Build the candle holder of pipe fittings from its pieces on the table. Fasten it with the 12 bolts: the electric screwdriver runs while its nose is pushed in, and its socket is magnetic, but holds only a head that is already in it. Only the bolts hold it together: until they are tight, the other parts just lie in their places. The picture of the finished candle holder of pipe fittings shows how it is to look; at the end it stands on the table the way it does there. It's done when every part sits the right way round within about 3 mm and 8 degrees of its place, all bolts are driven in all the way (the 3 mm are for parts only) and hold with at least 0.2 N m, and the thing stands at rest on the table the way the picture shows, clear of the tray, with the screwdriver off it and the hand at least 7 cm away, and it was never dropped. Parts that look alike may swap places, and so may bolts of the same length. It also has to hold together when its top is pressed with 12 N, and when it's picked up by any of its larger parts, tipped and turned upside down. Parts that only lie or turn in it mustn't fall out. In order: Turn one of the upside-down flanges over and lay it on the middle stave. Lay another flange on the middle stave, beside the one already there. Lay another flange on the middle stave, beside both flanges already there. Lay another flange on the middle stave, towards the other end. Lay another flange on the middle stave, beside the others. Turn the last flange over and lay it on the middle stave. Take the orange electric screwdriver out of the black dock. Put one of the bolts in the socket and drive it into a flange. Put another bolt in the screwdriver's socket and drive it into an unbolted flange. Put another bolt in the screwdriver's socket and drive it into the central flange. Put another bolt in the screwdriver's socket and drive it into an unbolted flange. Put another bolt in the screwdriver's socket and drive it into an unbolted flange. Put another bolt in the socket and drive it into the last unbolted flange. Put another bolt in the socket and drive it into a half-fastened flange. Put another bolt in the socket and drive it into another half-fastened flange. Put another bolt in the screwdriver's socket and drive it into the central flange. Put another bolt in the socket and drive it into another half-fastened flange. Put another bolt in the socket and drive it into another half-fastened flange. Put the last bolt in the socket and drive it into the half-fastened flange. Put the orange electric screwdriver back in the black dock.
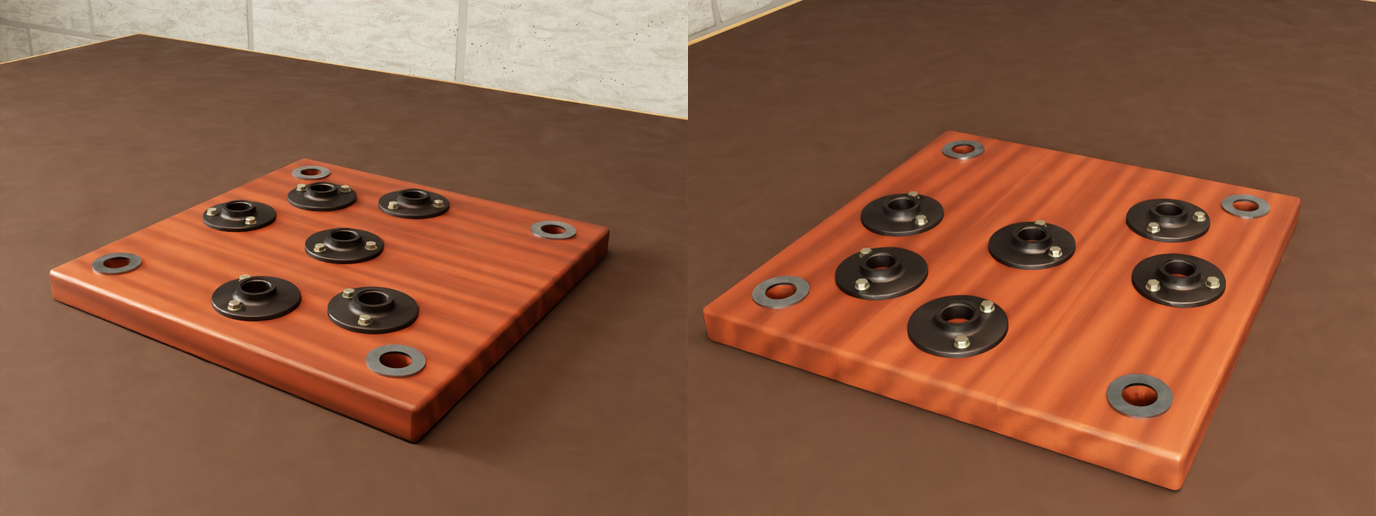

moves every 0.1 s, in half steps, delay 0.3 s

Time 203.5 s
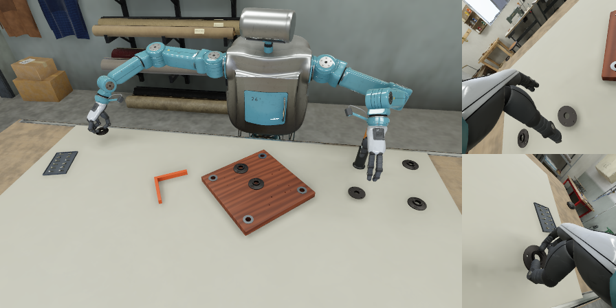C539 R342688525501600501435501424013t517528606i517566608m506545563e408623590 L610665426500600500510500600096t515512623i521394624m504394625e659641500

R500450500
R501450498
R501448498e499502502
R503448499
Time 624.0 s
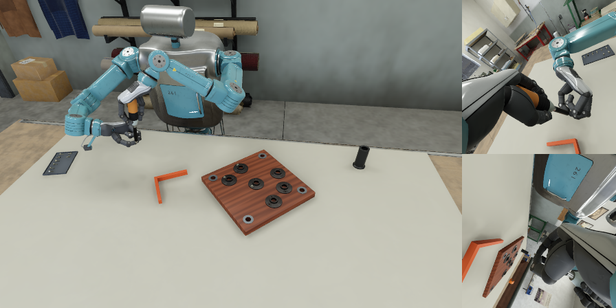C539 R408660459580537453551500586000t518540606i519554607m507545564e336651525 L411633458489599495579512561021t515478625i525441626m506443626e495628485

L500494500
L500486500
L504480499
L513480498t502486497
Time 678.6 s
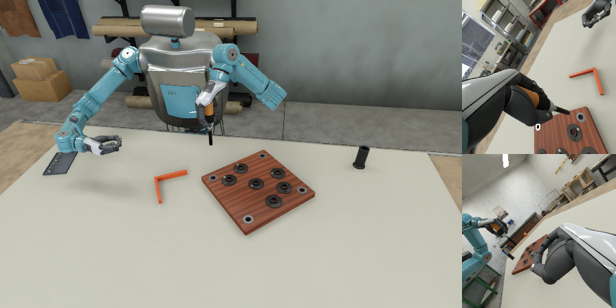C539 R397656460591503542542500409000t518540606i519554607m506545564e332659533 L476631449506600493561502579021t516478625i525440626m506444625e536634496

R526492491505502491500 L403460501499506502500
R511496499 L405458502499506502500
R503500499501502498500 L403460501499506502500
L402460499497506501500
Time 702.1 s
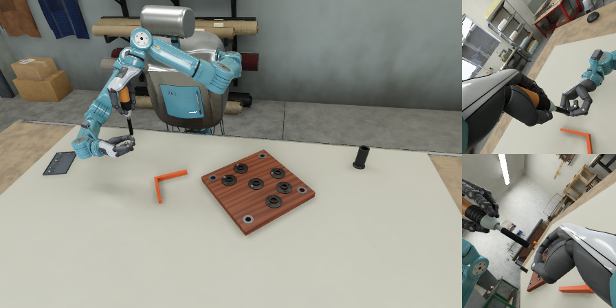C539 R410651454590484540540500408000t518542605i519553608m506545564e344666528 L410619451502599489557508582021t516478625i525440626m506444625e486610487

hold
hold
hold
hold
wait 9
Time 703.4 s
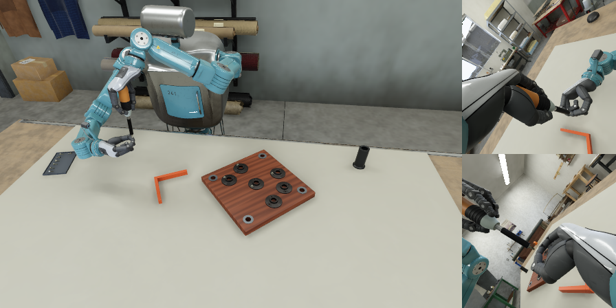C539 R410651454590484540540500408000t518542605i519553608m506545564e344666528 L410619451502599489557508582021t516478625i525440626m506444625e486610487

hold
hold
hold
hold
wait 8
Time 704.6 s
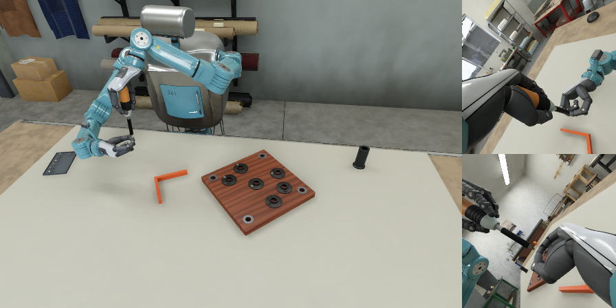C539 R410651454590484540540500408000t518542605i519553608m506545564e344666528 L410619451502599489557508582021t516478625i525440626m506444625e486610487

hold
hold
hold
Lt501485497
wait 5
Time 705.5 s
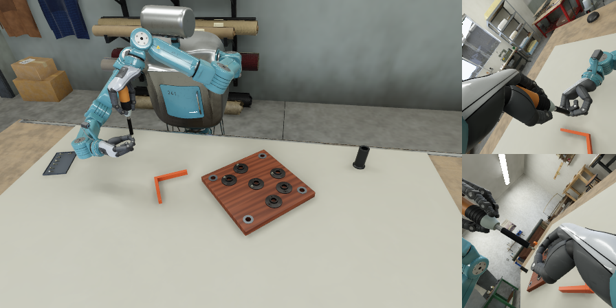C539 R410651454590484540540500408000t518542605i519553608m506545564e344666528 L410619451502599489557508582021t516478625i525440626m506444625e486610487

hold
hold
hold
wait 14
Lt502485497
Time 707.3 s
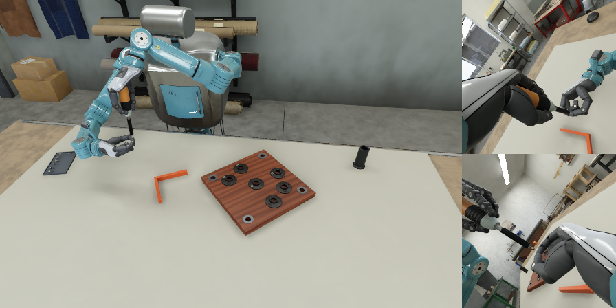C539 R410651454590484540540500408000t518542605i519553608m506545564e344666528 L410619451502599489557508582021t516478625i525440626m506444625e486610487

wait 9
L502500501
R493502502501502503500 L506500500
R484504505501504509500 L516504497
R464510508501508517500 L534508492
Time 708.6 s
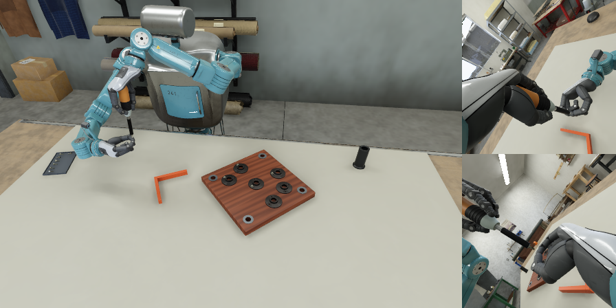C539 R410651454590484540540500408000t518542605i519553608m506545564e344666528 L410619451502599489557508582021t516478625i525440626m506444625e486610487

R444514512502512526500 L555514486501498498500
R424520516506518535500t500498500i500501499m500499503 L577522480503498499500
R408520520506522542500t500492501i499507500m500500504 L589528475503498499500
R402520520505522545500t500489502i499510500m500499508e415444557 L596528473
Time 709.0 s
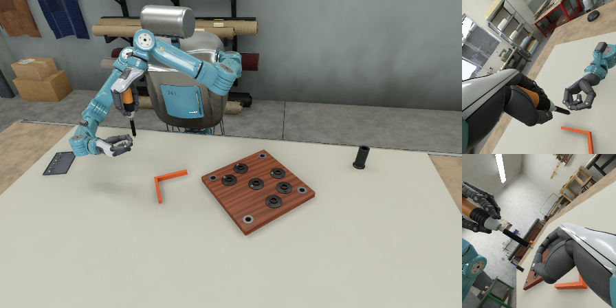C539 R406652455593489536537503407000t518542605i519553608m506545564e339665530 L414621450502599489557508582021t516478625i525440626m506444625e489611486

R399520521506522548500t500491501i499509501m500500504 L598528476
R399520521506524548500m500500503 L598530476503498497500e581524515
R400518519507524546500m500500502 L598530474
R400520519507522546500m500500504 L598530476
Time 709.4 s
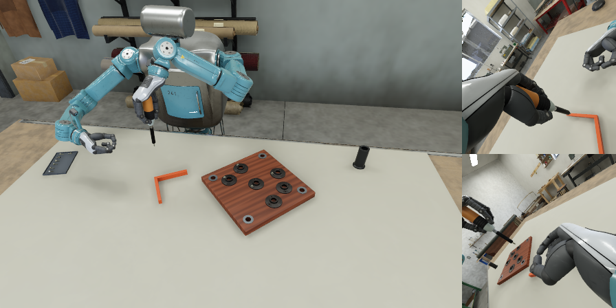C539 R388658459596516522520516403000t518536606i518558607m506544568e322657542 L432626445502599490556507583021t516478625i525440626m506444625e505618485

R402522520507522546500m500500502 L598530474501498498500
R404522520506522548500m500500502 L597528472501498496500
R406520521506524548500 L596528473503498497500
R404522520507524546500 L599530472
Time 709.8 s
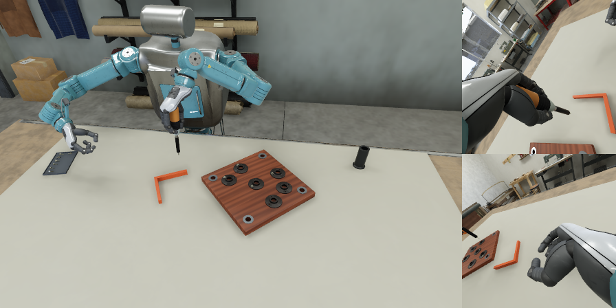C539 R366663463588548507495524403008t518531606i518563608m506544572e311644554 L454633440504600491555506583021t516478625i525440626m506444625e522624489

R404522520507522546500 L599530472501498498500
R406520519506522548500 L598530474501498498500
R406522519506524548500 L598530474501498498500e546508533
R409526516506524548500 L598532474501498498500
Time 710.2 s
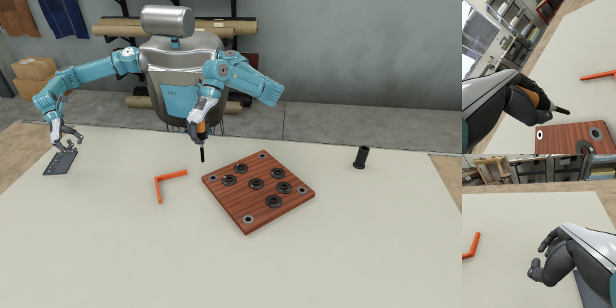C539 R344669467567574497470523408008t518531606i518564608m506544574e306637563 L475640433505600492554504584021t516478625i525440626m506444625e534629495

R412534514509522547500e498492508 L598530476501498498500t501485497
R420544515507522546500 L598528476501498498500
R429550513505522544500 L597530478501498498500
R446552511505518537500 L597532478501498498500
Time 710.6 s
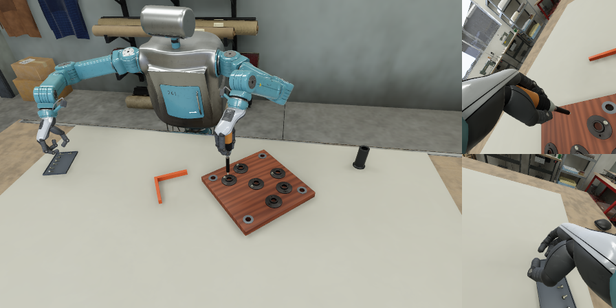C539 R323675471536593492448513416008t518531606i518564608m506544574e304634567 L496647427507599493553503585021t516478625i525440626m506444625e544632502

R462544507504514528500 L593530477501498498500
R480528504503508518500 L580532479501498498500
R491514501501504509500 L562534484501498498500
R497506501 L538532491
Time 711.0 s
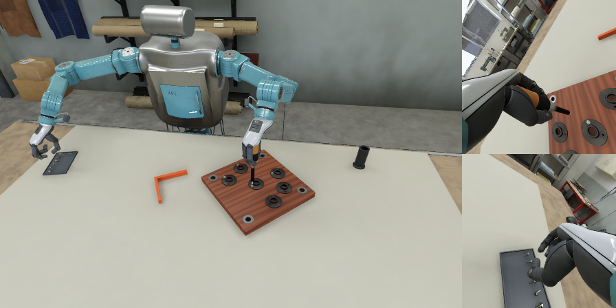C539 R307685474505600494433499425008t518531606i518564608m506544574e305635568 L517654422508599493552502585020t516478625i525440626m506444625e549633506

L520526498
L506516500
L501508498
L498502499t502485497
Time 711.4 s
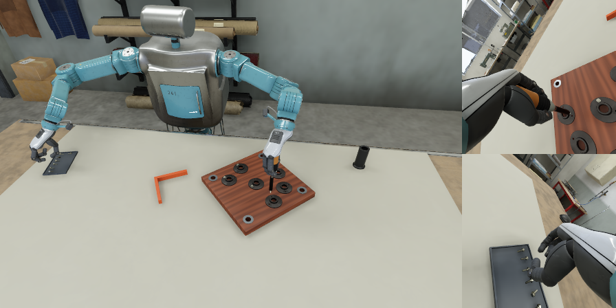C539 R303690474496600495431494428008t518531606i518564608m506544574e305637566 L531661418509599494551501586020t516478625i525440626m506444625e550635507

hold
hold
L500498500
hold
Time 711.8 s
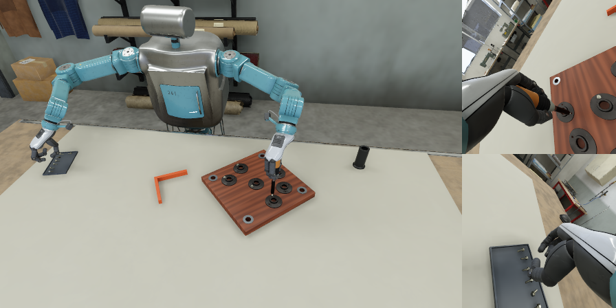C539 R303690475496600495431494428008t518531606i518564608m506544574e305637567 L532664418509599494551501586020t516478625i525440626m506444625e550636507

hold
hold
hold
hold
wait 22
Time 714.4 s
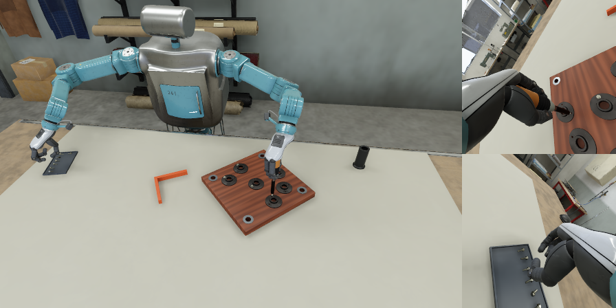C539 R303690475496600495431494428008t518531606i518564608m506544574e305637567 L532664418509599494551501586020t516478625i525440626m506444625e550636508

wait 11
L498500499
L497504501
L497506501
L500506500
L500506500
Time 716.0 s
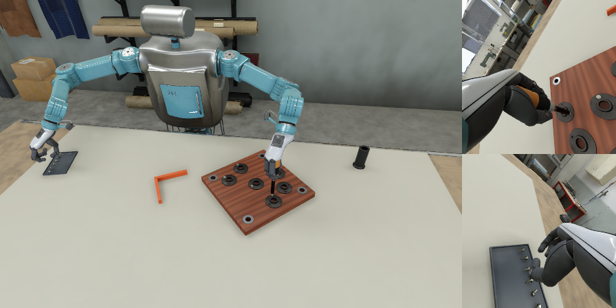C539 R303690475496600495431494428008t518531606i518564608m506544574e305637567 L532664418509599494551501586020t516478625i525440626m506444625e550636507

L500508500
L500508500
L500508500
L499506502
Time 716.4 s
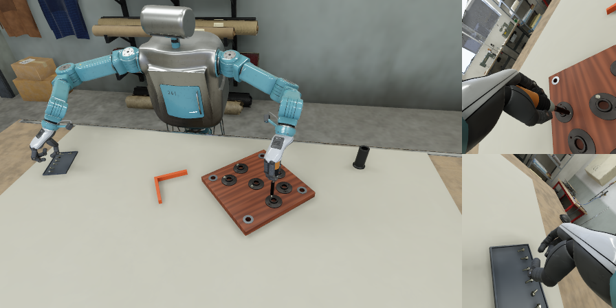C539 R303690475496600495431494428008t518531606i518564608m506544574e305637567 L531666418509599494551501586020t516478625i525440626m506444625e550636508

L499506502
L500508500
L500498500
L500498500
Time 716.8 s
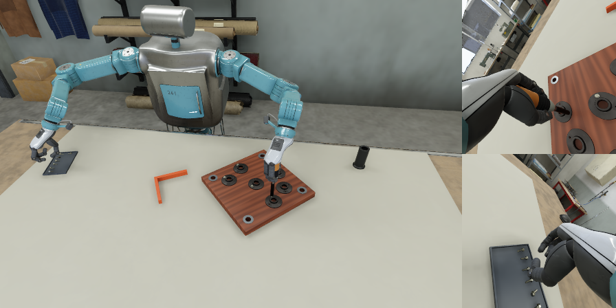C539 R303689475496600495431494428008t518531606i518564608m506544574e305637567 L531667418509599494551501586020t516478625i525441626m506444625e550637508

hold
hold
hold
hold
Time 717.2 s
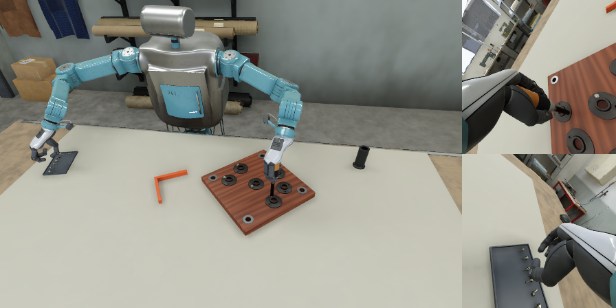C539 R303690475496600495431494428008t518531606i518564608m506544574e305637567 L531667418509599494551501586020t516478625i525441626m506444625e550637508

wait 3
Lt502482496i497511496m500505498
L500504500t503474492i496515494m499509495
L500508500t503470490i496517493m499511494
L500508500
L501510498t503470490
L501510498
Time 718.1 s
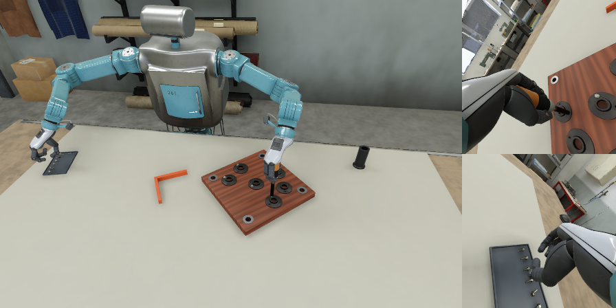C539 R303689475496600495431494428008t518531606i518564608m506544574e305637567 L531667418509599494551501586020t516477625i524441626m506445625e550637508

L500510500m500510495
L500510500
L500512500
hold
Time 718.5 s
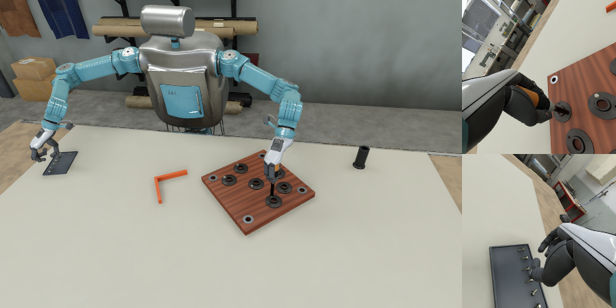C539 R303690475496600495431494428008t518531606i518564608m506544574e305637567 L531668418509599494551501586019t516477624i523441626m506446625e550637508

hold
L500512500m499509495
hold
L500512500
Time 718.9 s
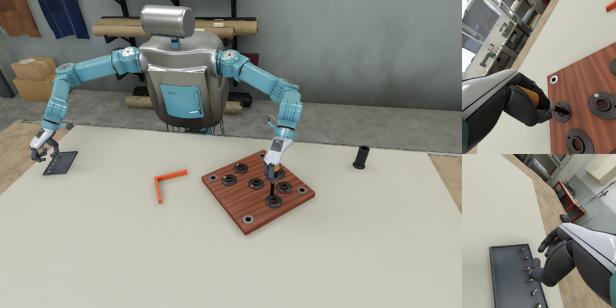C539 R303690475496600495431494428008t518531606i518564608m506544574e305637567 L531668418509599493551501586019t516477624i523441626m507445625e550637508

hold
L500512500
hold
L500514500
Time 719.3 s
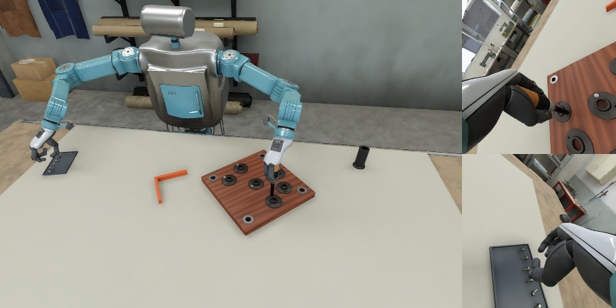C539 R303690475496600495431494428008t518531606i518564608m506544574e305637567 L531668418509599493551501586019t516477624i523441626m507445625e550638508

hold
hold
hold
hold
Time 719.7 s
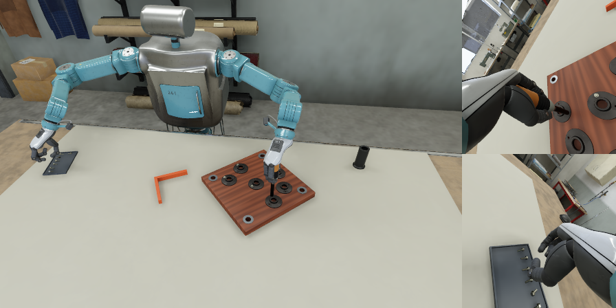C539 R303689475496600495431494428008t518531606i518564608m506544574e305637567 L531669418509599493551501586019t516477624i523441626m507445625e551638508

L500514500
hold
hold
hold
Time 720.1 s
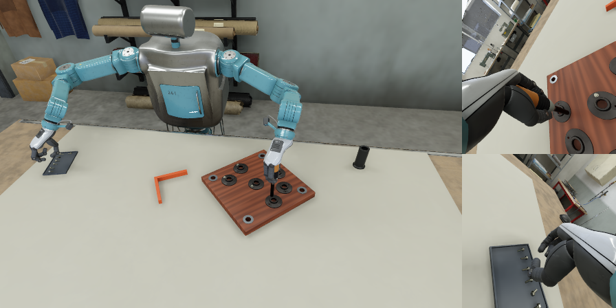C539 R303689475496600495431494428008t518531606i518564608m506544574e305637567 L531669418509599493551501586019t516477624i523441626m507445625e551638508

hold
L500514500
hold
Lt502470490
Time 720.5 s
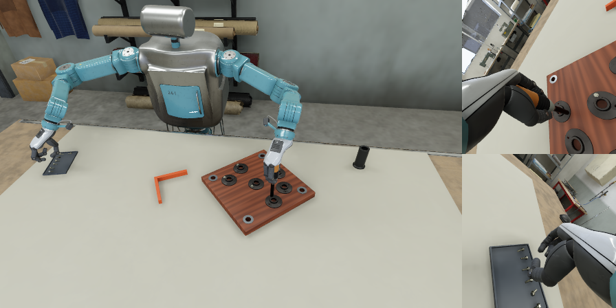C539 R303689475496600495431494428008t518531606i518564608m506544574e305637567 L531669418509599493551501586019t516477624i523441626m507445625e551638508

hold
L500514500
hold
Lm499509496
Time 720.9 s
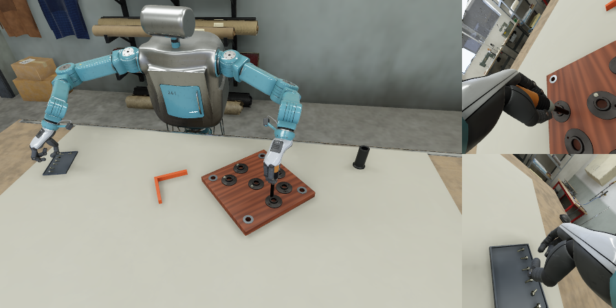C539 R303689475496600495431494428008t518531606i518564608m506544574e305637567 L531669418509599493551501586019t516477624i523441626m507445625e551638508

hold
Lt496470490m499506497
Lt498470490
Lm499508496
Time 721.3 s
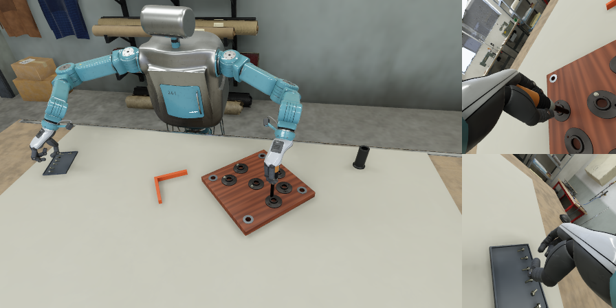C539 R303689475496600495431494428008t518531606i518564608m506544574e305637567 L532669418509599494550501587019t521477624i523440626m507447624e551638509

hold
Lt500470490e463568484
hold
Li498516494
